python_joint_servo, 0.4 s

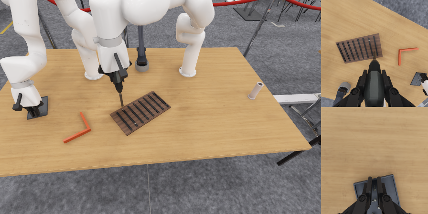R joints -40 10 5 147 52 13 -87, 402 -580 795, 33 1 -94, 4 -100 0, 11. L joints 22 32 40 65 -20 89 80, 472 -109 1074, -1 0 -100, 38 -92 0, 30. Camera 1005 -18 1514, -63 11 -77, 11 99 6
right.servo_j([-0.695, 0.166, 0.089, 2.560, 0.906, 0.233, -1.518])
right.gripper.move(0.011)
left.servo_j([0.376, 0.560, 0.697, 1.142, -0.344, 1.556, 1.395])
left.gripper.move(0.030)

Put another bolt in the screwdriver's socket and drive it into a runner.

right.servo_j([-0.699, 0.182, 0.097, 2.554, 0.928, 0.224, -1.539])
left.servo_j([0.377, 0.560, 0.697, 1.138, -0.344, 1.559, 1.394])
left.gripper.move(0.000)
